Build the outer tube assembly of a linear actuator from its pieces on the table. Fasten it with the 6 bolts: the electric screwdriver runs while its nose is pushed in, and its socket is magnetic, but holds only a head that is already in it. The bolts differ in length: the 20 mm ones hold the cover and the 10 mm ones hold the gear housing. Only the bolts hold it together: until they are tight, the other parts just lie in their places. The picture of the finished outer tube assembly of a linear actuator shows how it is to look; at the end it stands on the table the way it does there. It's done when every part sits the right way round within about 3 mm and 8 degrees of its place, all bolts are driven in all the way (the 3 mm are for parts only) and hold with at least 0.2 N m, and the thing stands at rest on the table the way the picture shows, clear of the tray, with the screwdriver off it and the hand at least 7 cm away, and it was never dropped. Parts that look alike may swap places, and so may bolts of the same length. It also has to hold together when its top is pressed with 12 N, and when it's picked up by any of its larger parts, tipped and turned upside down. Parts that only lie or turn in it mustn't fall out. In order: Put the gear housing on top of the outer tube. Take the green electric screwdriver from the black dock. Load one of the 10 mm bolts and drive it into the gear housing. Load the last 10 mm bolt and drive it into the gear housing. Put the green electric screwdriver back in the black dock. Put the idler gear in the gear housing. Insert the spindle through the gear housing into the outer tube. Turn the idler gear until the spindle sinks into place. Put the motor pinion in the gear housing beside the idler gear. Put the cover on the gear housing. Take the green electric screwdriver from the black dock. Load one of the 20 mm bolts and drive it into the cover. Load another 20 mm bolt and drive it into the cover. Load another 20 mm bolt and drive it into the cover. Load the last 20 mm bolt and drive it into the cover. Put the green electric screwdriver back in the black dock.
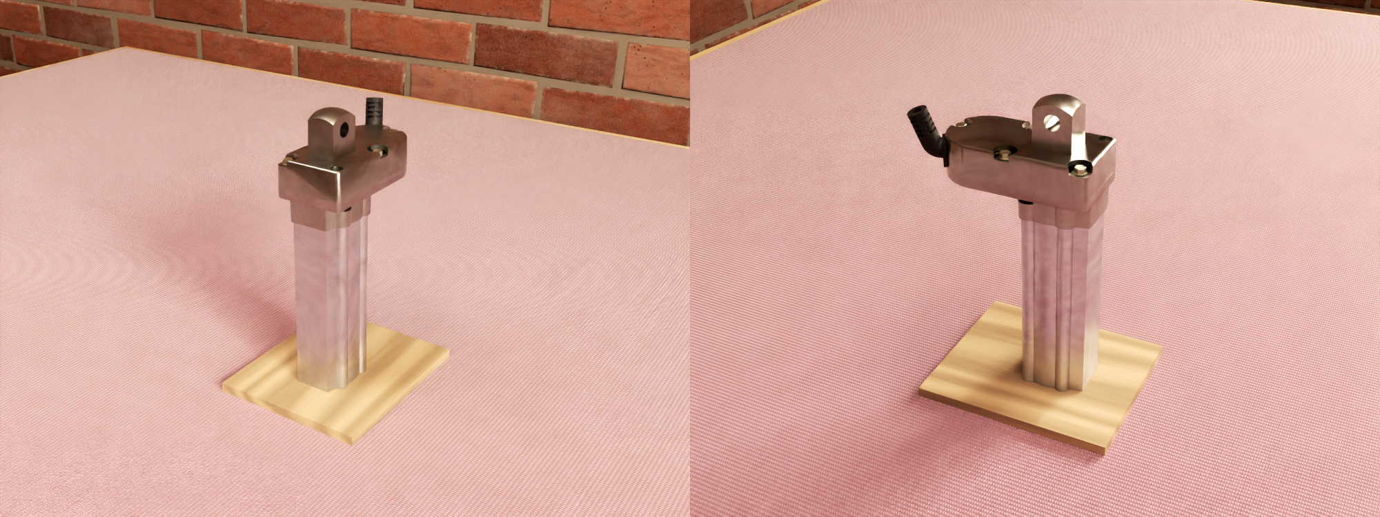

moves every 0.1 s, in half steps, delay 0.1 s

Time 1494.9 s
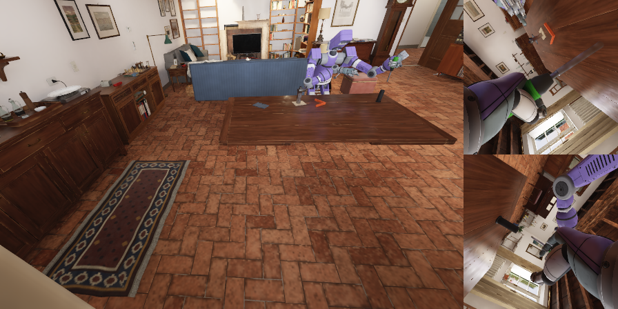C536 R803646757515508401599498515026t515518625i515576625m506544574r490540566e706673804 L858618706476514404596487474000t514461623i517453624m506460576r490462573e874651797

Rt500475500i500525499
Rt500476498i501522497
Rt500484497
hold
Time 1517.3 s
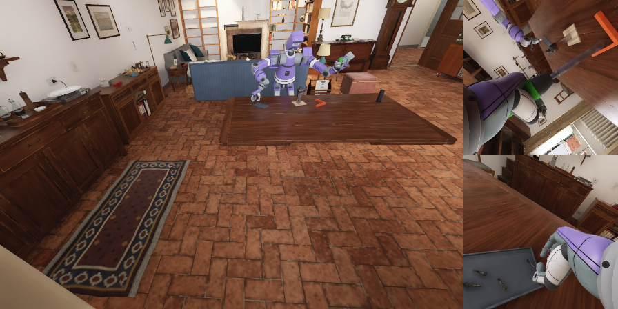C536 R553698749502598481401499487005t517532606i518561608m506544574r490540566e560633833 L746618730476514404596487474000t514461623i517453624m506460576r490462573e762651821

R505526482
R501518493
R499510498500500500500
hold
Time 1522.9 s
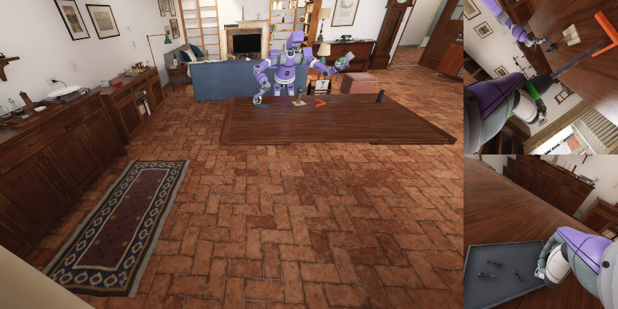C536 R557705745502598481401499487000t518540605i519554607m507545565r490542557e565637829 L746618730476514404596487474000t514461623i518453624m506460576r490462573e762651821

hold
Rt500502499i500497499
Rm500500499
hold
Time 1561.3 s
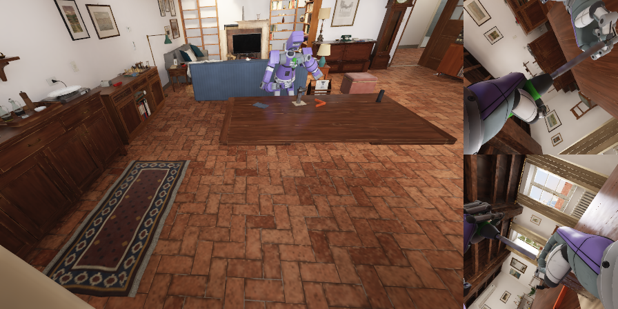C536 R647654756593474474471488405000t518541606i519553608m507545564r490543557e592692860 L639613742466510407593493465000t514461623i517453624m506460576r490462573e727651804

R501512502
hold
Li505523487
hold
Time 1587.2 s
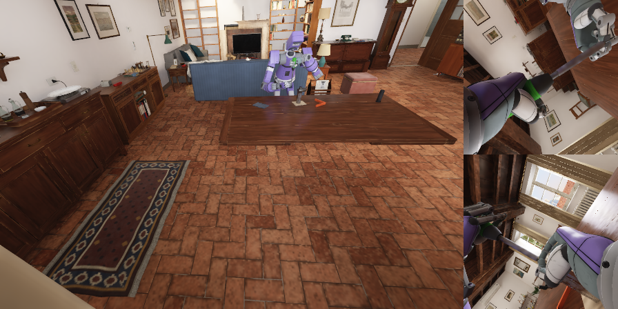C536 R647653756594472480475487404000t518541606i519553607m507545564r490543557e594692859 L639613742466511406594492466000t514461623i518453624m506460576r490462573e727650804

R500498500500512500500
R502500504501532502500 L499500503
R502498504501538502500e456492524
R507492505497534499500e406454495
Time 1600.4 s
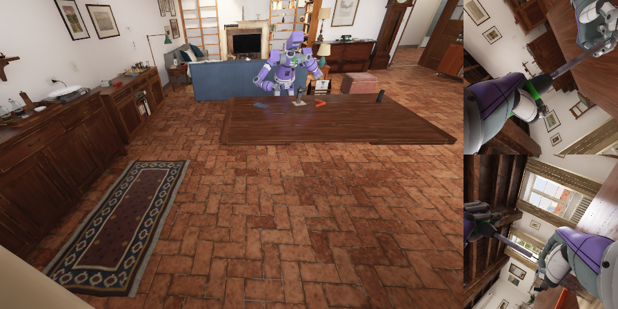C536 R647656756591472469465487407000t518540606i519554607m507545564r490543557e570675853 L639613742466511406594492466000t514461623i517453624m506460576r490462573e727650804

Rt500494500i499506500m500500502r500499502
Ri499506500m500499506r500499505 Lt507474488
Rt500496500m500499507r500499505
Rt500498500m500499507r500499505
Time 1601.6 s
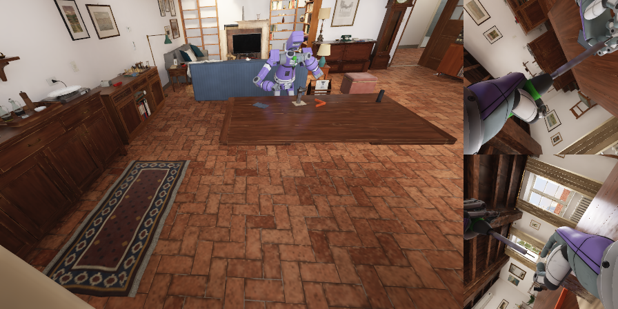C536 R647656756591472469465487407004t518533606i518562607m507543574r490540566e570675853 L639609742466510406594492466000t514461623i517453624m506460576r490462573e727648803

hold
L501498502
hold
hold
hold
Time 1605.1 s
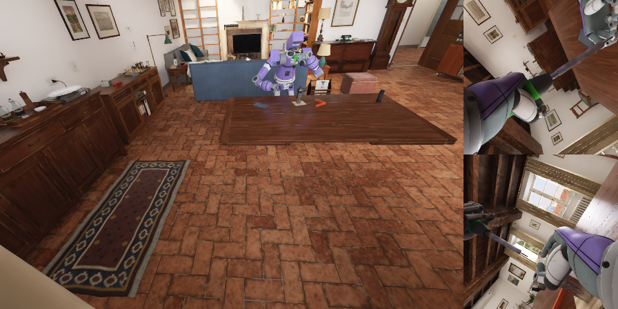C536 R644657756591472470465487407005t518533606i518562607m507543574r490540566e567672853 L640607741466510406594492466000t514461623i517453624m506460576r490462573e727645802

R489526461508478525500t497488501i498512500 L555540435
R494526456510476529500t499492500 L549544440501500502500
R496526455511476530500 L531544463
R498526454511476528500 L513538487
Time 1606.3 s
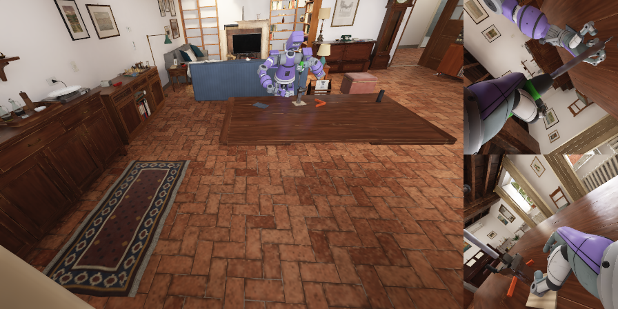C536 R641674734596525513514499401028t516517607i516577608m507543574r490540566e578635818 L653619726466510406594493466000t514461623i518453624m506460576r490462573e734651805

hold
R500500500500500500500
hold
hold
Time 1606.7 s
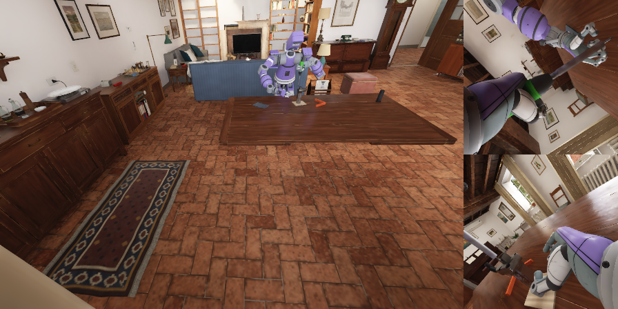C536 R641675734596526514515500401028t516517607i516577608m507543574r490540566e579635817 L653619726466510406594493466000t514461623i518453624m506460576r490462573e734651805

Lt509474488
hold
hold
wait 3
Rt501500502i500501503m499500502
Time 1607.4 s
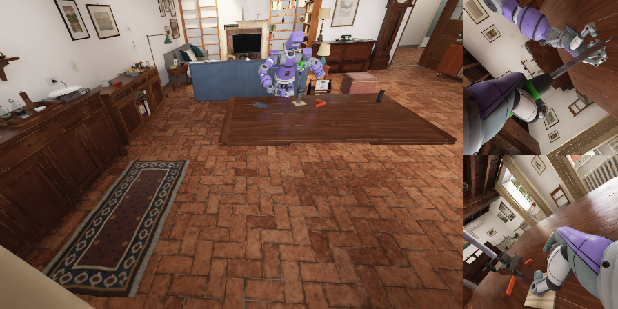C536 R641675734596526514515500401028t516517607i516577608m507543574r490540566e579635817 L653619726466510406594493466000t514461623i518453624m506460576r490462573e734651805

Rt502495509i500508511m499502514r500499506
Rt502486515i502518516m498514535r499500526 Lt508474488
Rt500477514i504523513m498545547r498526551
Rt497477507i505518505m499554535r497563548
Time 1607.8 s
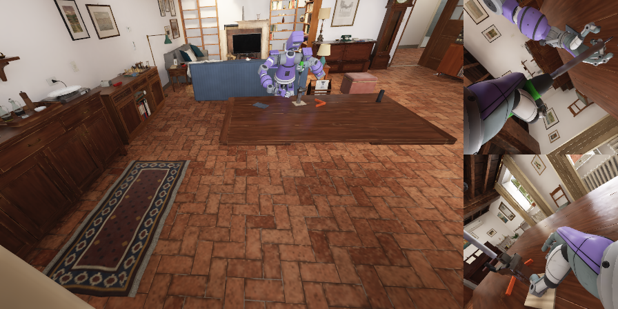C536 R641675734596526514515500401048t518508619i516592622m505549600r490538583e579635817 L653619726466510406594493466000t514461623i518453624m506460576r490462573e734651805

Rt500485502m500546516r498565528
Rt499494500i502503500m500525502r500537505
Rt499498500m500511500r500515498
Ri500501500
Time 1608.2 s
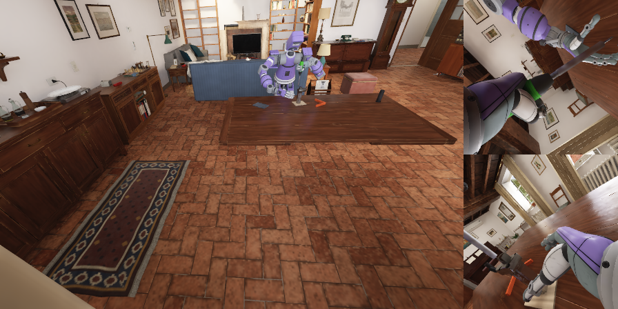C536 R641675734596526514515500401096t516488623i521606624m504603626r488602623e579635817 L653619726466510406594493466000t514461623i518453624m506460576r490462573e734651805

hold
hold
hold
hold
hold
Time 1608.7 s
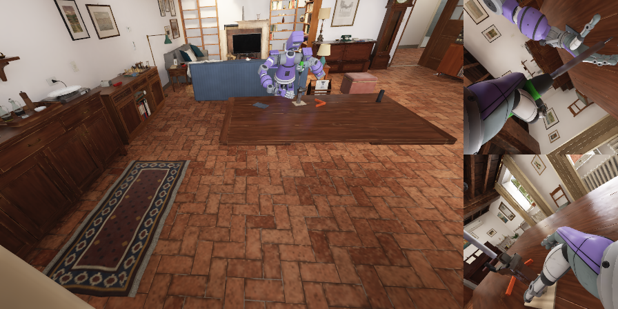C536 R641675734596526514515500401096t515488623i521606624m504606626r487607622e579635817 L653619726466510406594493466000t514461623i518453624m506460576r490462573e734651805

hold
hold
hold
hold
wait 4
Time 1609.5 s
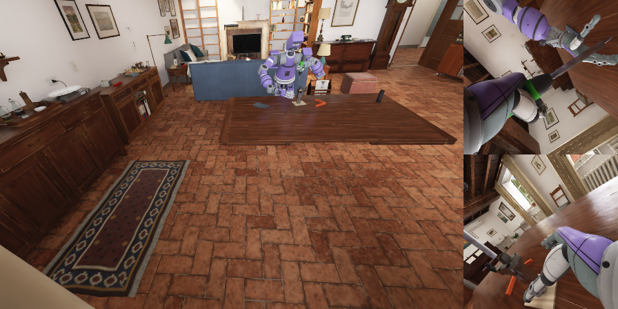C536 R641675734596526514515500401096t515488623i521606624m504606626r487607622e579635817 L653619726466510406594493466000t514461623i518453624m506460576r490462573e734651805

hold
hold
hold
hold
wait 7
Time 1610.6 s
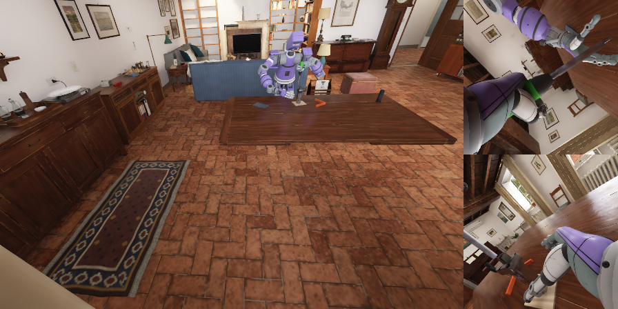C536 R641675734596526514515500401096t515488623i521606624m504606626r487607622e579635817 L653619726466510406594493466000t514461623i518453624m506460576r490462573e734651805

hold
hold
hold
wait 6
R510502502t500509501i500495501m500495499r500494500
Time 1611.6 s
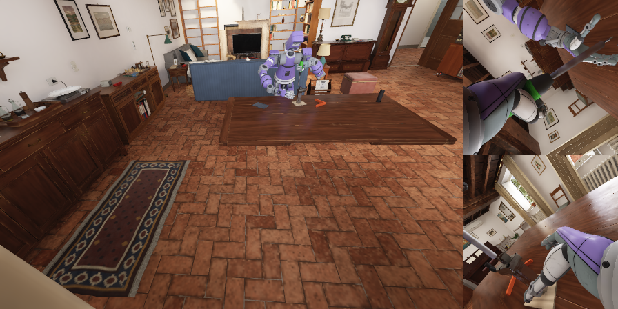C536 R641675734596526514515500401096t515488623i521606624m504606626r487607622e579635817 L653619726466510406594493466000t514461623i518453624m506460576r490462573e734651805

R527506505t500515501i500489501m500489499r500489500
R548512507500498500500t500515501i500488501m500488500r500489500
R565518510t500512500i500488500m500487500r500489500
R570520510t500505500i500490500m500489501r500489500
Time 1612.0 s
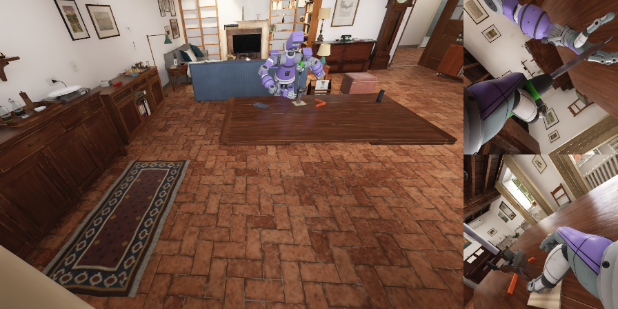C536 R649676735595526515516500401076t515503624i521594625m504595625r488596622e580636817 L652619726466510406594493466000t514461623i518453624m506460576r490462573e734651805

R557516507t500504500i500495500m500495500r500496500
R546512506t500503500i501500500m499500500r500496500
R534508506t500508500i500498500m500500499
R521506503t501513499i500494500m500497500
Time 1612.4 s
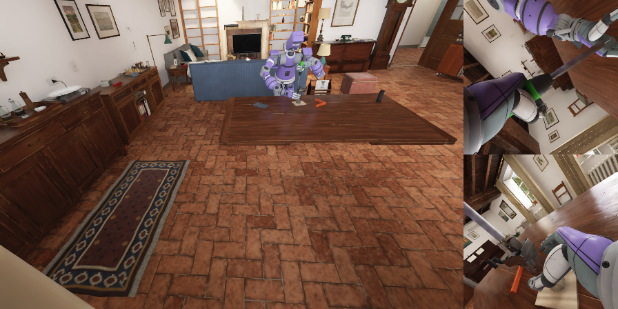C536 R660680737596526515516500401064t515508624i521588625m504588625r488588622e584639815 L653619726466510406594493466000t514461623i518453624m506460576r490462573e734651805

R510502502t501517499i499490500m500495500
Rt500494500i500501500m500499500
Ri500504500
Rt499496500i500496500m500495500r500496500
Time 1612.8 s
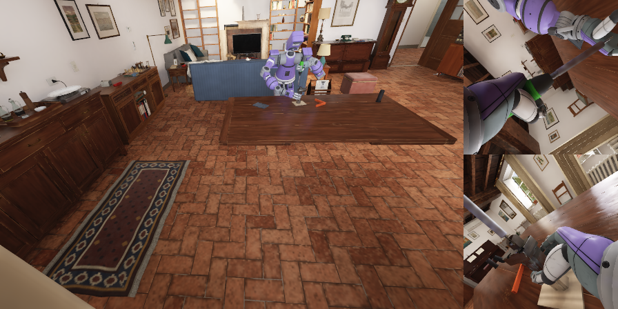C536 R662680737596526515515500401052t515517624i521582626m504585625r488587622e585639815 L653619726466510406594493466000t514461623i518453624m506460576r490462573e734651805

Ri500496500m500495500
Rt500505500i500495500m500495500r500495500
Rt500499500m500499500r500495500
Rt500504500i500496500m500499500r500495500
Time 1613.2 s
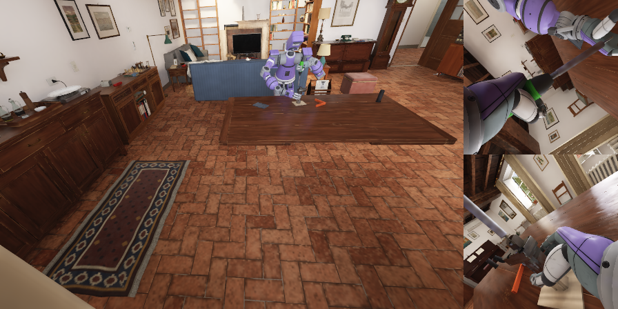C536 R662680737596526515515500401049t515516624i521579626m504580625r488583622e585639815 L653619726466510406594493466000t514461623i518453624m506460576r490462573e734651805

Rt501510499i500493499m500498500
Rt501517497i500490498m500495499
Rt500498500i500501500m500498500
Rt499495501i500501501m500496501r500494500
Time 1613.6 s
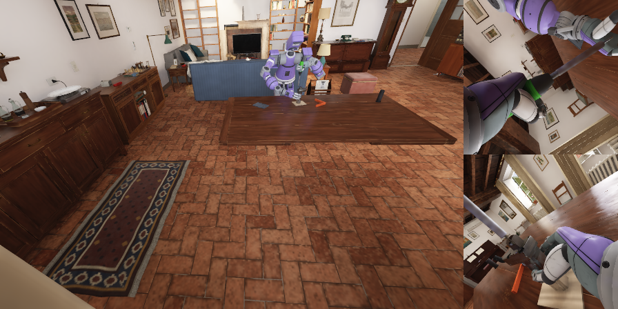C536 R662680737595526515515500401034t516525623i521572624m504577625r488578622e585639815 L653619726466510406594493466000t514461623i518453624m506460576r490462573e734651805

Ri500502501m500492501r500489500
R500502500m500488500r500487500
Rm500488500r500492500
R501504502t501507499i500496499m500500499r500497499
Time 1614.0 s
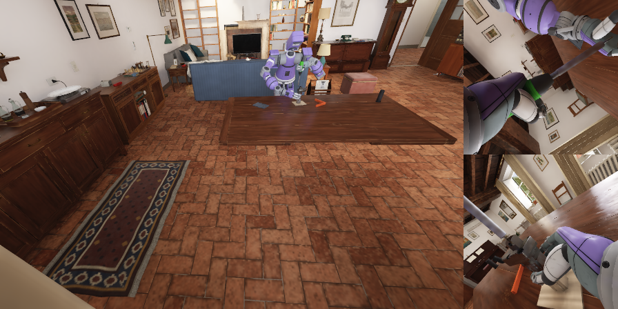C536 R662680737596526515515499401037t515519624i521574626m504569626r487569623e585639815 L653619726466510406594493466000t514461623i518453624m506460576r490462573e734651805

R502504504t501513498i500492499m500501499r500500499
Rt501518496i500490498m500500497
R501504502t501514497m500497498r500496499
Rt500515497i500492498m500493498 L500500500
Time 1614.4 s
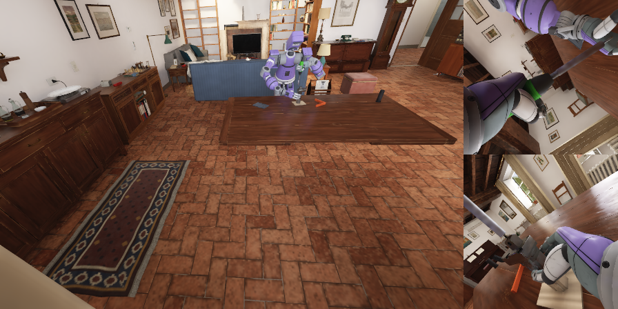C536 R662681737596526515516499401030t515524624i521569625m504570625r487569622e585640815 L652619726466510406594493466000t514461623i518453624m506460576r490462573e734651805

Rt500514497
Rm500494499r501495499
Rm500495499
hold
hold
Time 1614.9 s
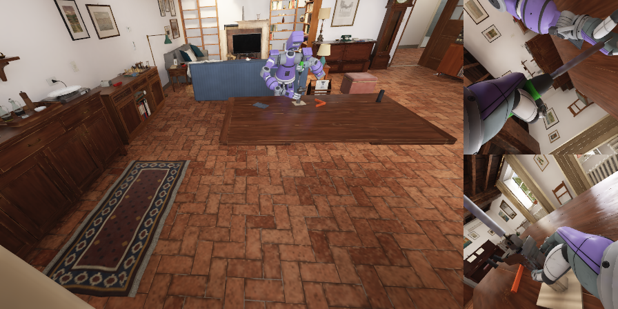C536 R662681737596526515515499401030t516524624i521568625m504569625r488568622e585640815 L652619726466510406594493466000t514461623i518453624m506460576r490462573e734651805

hold
Rt499515497
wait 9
Rm501496499
hold
hold
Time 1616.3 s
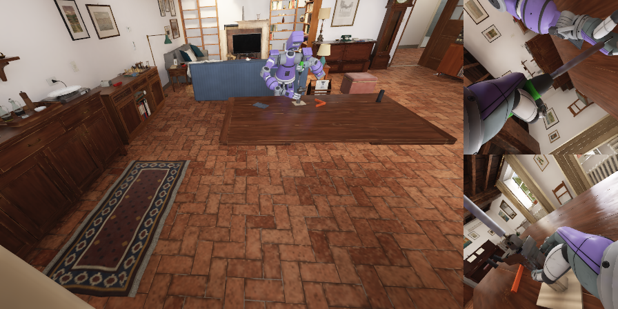C536 R662681737596526515516499401030t516524624i521568625m504569625r488568622e585640815 L652619726466510406594493466000t514461623i518453624m506460576r490462573e734651805

hold
Rt498515497
Rt498515496
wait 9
Li505524487
hold
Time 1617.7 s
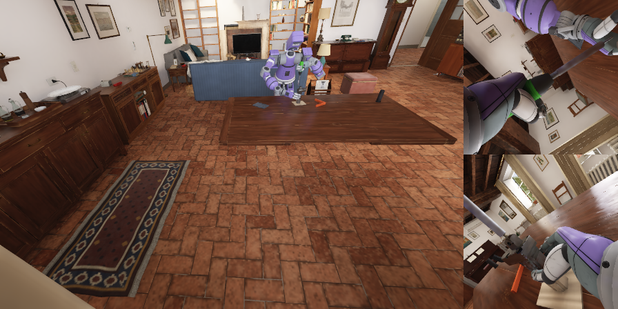C536 R662681737596526515515499401030t516524624i521568625m505569625r488568622e585640815 L652619726466510406594493466000t514461623i518453624m506460576r490462573e734651805

hold
hold
hold
hold
Li505525486
hold
hold
hold
Rm500497499
Ri500492498
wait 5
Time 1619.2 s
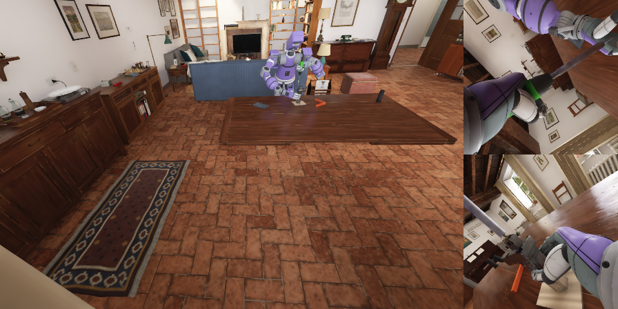C536 R662681737596526515515499401030t516524624i521568625m505569625r488568622e585640815 L652619726466510406594493466000t514461623i518453624m506460576r490462573e734651805

hold
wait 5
Rm500497500
hold
hold
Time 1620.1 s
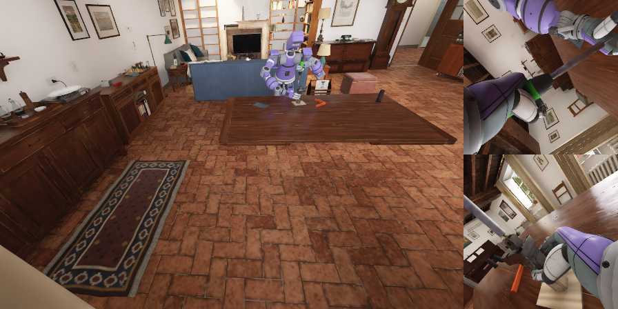C536 R662681737596526515515499401030t516524624i521568625m505569625r488568622e585640815 L652619726466510406594493466000t514461623i518453624m506460576r490462573e734651805

Rt497515496i499492498
hold
hold
Rt498515496
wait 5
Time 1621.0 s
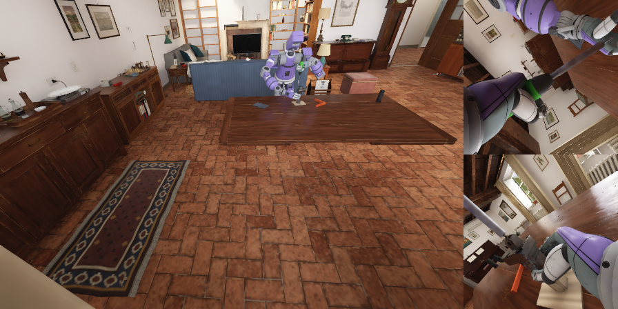C536 R662681737596526515515499401030t515524624i521568625m505569626r488568622e585640815 L652619726466510406594493466000t514461623i518453624m506460576r490462573e734651805

hold
hold
hold
hold
hold
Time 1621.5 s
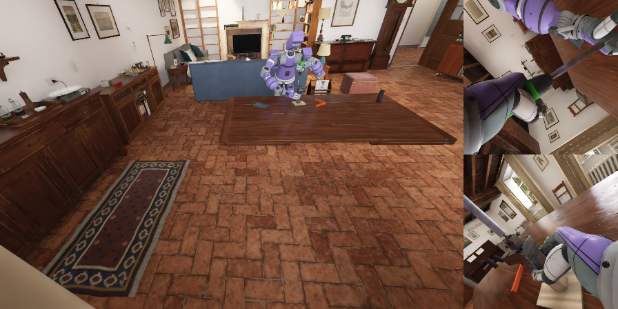C536 R662681737596526515515499401030t515524624i521568625m505569626r488568622e585640815 L652619726466510406594493466000t514461623i518453624m506460576r490462573e734651805

hold
hold
hold
Lt509474488
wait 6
L500502500
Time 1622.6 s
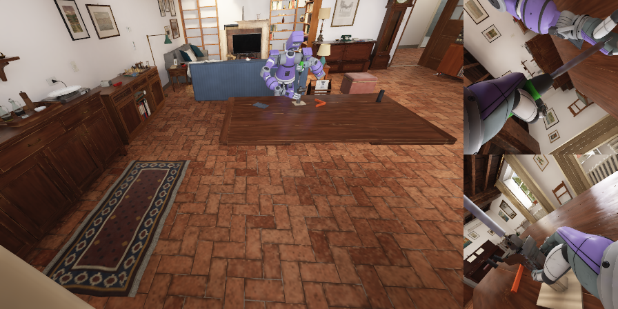C536 R662681737596526515515499401030t515524624i521568625m505569626r488568622e585640815 L652619726466510406594493466000t514461623i518453624m506460576r490462573e734651805

L503512501
L505520502
L504518503
L501510502
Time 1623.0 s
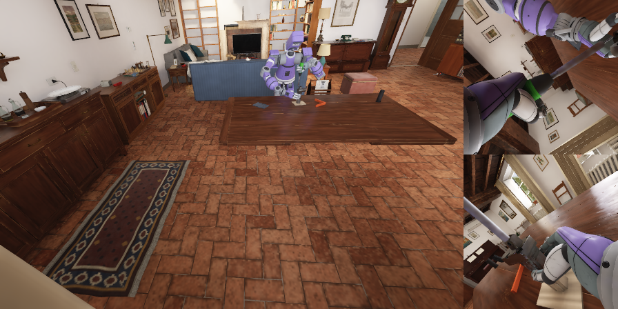C536 R662681737596526515515499401030t515524624i521568625m505569626r488568622e585640815 L653622727466510406594493466000t514461623i518453624m506460576r490462573e735652806

L500504500
L502502499
hold
hold
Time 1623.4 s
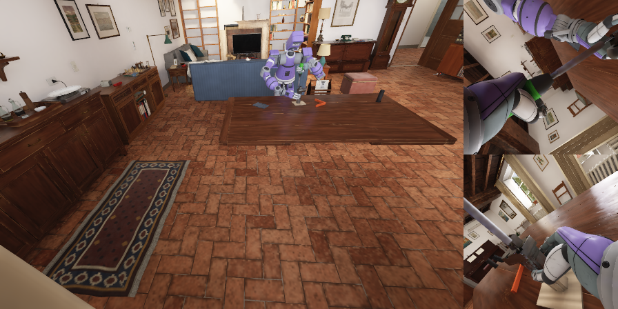C536 R662681737596526515515499401030t515524624i521568625m505569626r488568622e585640815 L653623727466510406594493466000t514461623i518453624m506460576r490462573e735653807

hold
hold
hold
hold
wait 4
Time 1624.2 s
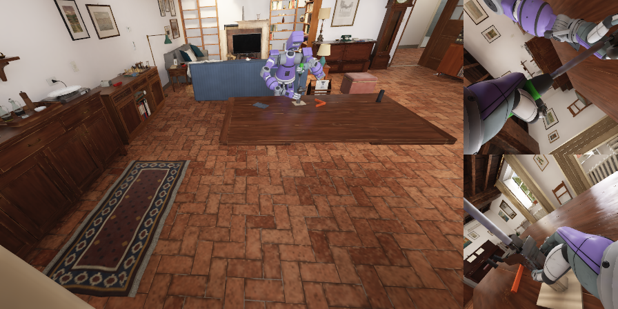C536 R662681737596526515515499401030t515524624i521568625m505569626r488568622e585640815 L653623727466510406594493466000t514461623i518453624m506460576r490462573e735653807

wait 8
Rm499497499
hold
hold
hold
Lt508474488
hold
hold
hold
hold
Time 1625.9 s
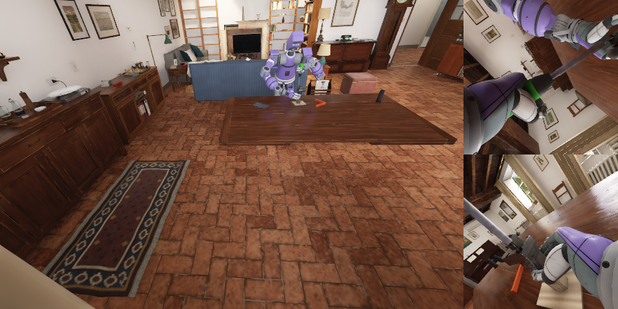C536 R662681737596526515515499401030t515524624i521568625m504569626r488568622e585640815 L653623727466510406594493466000t514461623i518453624m506460576r490462573e735653807

hold
hold
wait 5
Rt497515496
hold
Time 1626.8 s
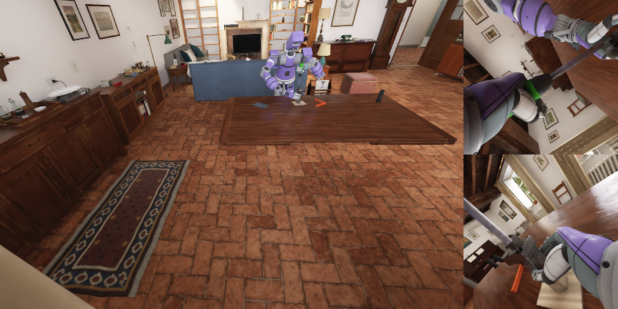C536 R662681737596526515515499401030t515524624i521568625m504569626r488568622e585640815 L653623727466510406594493466000t514461623i518453624m506460576r490462573e735653807

R500504500
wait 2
L497500499
L497502499
L500502500
Rm501497499 L502502499
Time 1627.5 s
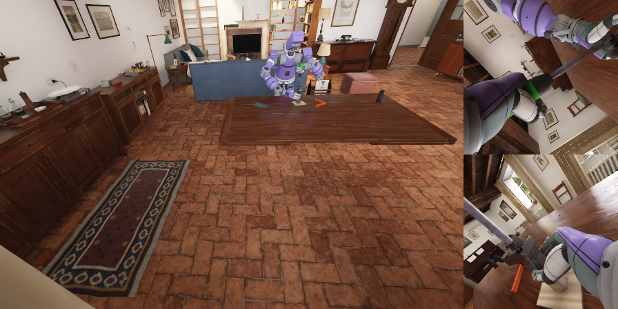C536 R662681737596525515515499401030t515524624i521568625m504569626r488568622e585640815 L653623727466510406594493466000t514461623i518453624m506460576r490462573e735653807

L500502500
L500504500
hold
hold
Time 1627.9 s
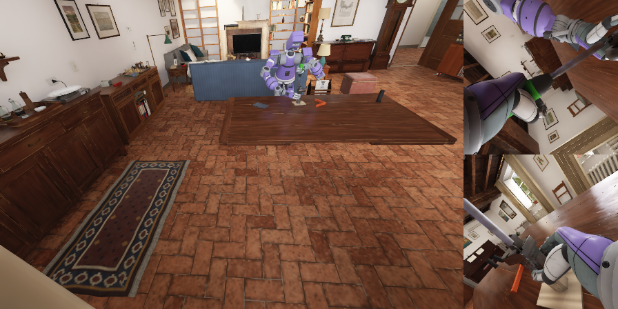C536 R662681737596525515515499401030t515524624i521568625m504569625r488568622e585640815 L653624727466510406594493466000t514461623i518453624m506460576r490462573e735654807

L500502500
L500506500i505524487
L500506500
L500506500
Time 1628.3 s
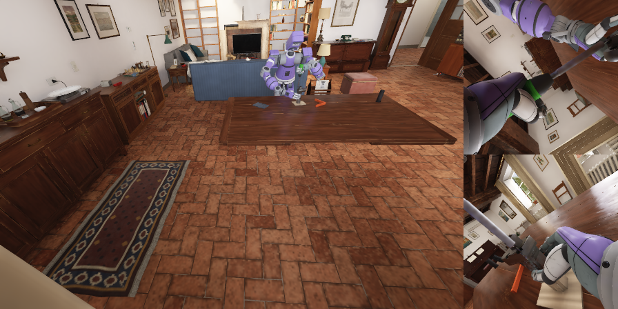C536 R662681737596525515515499401030t515524624i521568625m505569625r488568622e585640815 L653625727466510406594493466000t514461623i518453624m506460576r490462573e735654807

L500506500
Ri500491498 L500506500
hold
hold
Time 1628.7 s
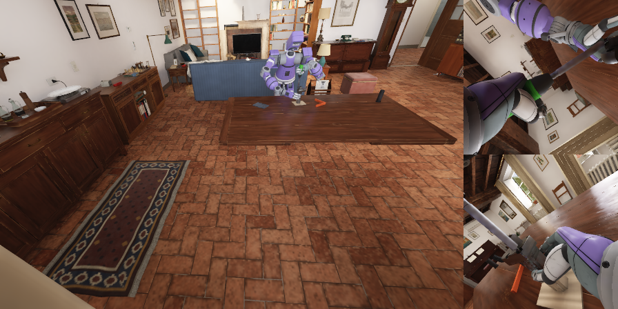C536 R662681737596526515515499401030t515524624i521568625m505569625r488568622e585640815 L653626727466510406594493466000t514461623i517452624m506460576r490462573e735655808

Rt498515496r500495499
Li505525486
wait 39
L503500501
hold
L500502500
L499502498
